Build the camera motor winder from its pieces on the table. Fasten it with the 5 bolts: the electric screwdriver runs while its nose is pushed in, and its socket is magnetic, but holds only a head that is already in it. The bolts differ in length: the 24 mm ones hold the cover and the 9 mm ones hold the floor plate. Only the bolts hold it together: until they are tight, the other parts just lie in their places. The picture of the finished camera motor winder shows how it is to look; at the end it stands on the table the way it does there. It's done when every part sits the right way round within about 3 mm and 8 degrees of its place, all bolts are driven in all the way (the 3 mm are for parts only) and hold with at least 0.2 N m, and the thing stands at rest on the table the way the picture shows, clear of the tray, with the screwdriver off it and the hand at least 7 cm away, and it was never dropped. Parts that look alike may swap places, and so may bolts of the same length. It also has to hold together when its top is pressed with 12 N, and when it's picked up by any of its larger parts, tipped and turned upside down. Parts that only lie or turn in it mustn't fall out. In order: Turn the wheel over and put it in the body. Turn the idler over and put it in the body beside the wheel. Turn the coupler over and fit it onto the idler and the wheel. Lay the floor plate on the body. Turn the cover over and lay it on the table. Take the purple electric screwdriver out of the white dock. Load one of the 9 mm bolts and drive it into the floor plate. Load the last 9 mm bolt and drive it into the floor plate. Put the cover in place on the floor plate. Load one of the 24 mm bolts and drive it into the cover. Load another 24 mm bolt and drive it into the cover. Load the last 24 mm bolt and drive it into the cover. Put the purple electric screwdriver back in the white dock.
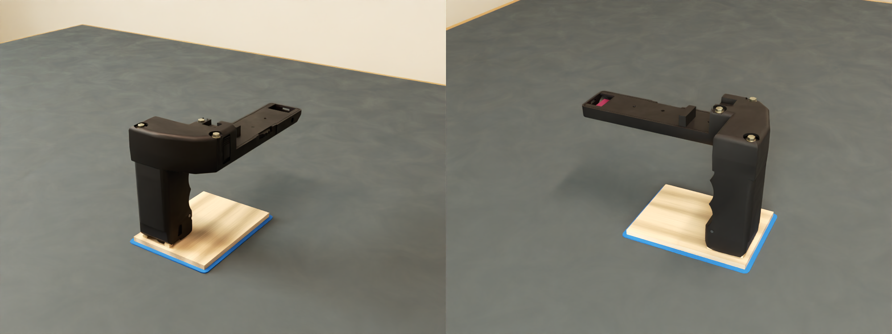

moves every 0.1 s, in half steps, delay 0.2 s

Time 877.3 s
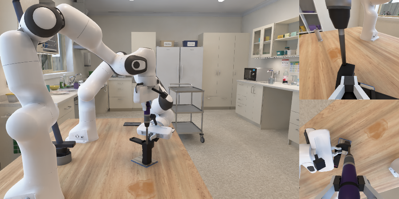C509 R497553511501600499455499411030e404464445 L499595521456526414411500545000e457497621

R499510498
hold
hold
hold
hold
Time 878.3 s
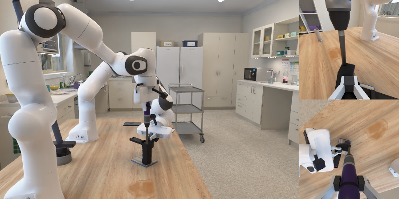C509 R497553511500600499455499411030e405464445 L499595521456526414411500545000e457497621

hold
R500510500
hold
hold
R499510498
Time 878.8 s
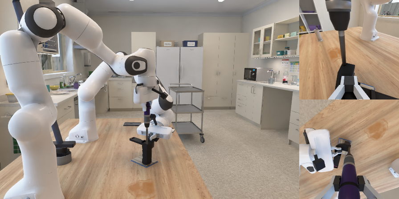C509 R497554511501600499455499411030e405464445 L499595521456526414411500545000e457497621

hold
R499512498
hold
R500510500
hold
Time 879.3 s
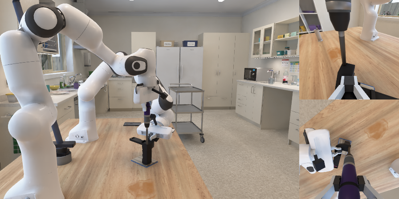C509 R497554511501600499455499411030e405464445 L499595521456526414411500545000e457497621

hold
R499510498
hold
hold
hold
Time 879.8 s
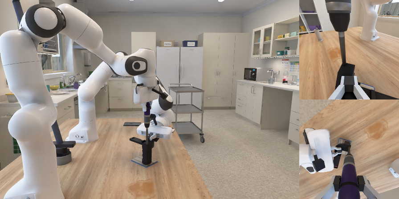C509 R497554511501600499455499411030e405464445 L499595521456526414411500545000e457497621

hold
hold
hold
R500510500
hold
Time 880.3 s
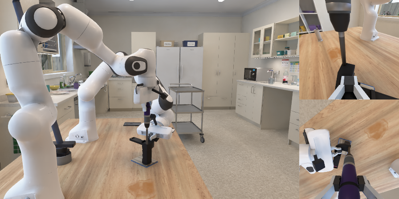C509 R497554511501600499455499411030e405464445 L499595521456526414411500545000e457497621

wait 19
R499506498
R499502498
R498496501
R498490501
R498482501
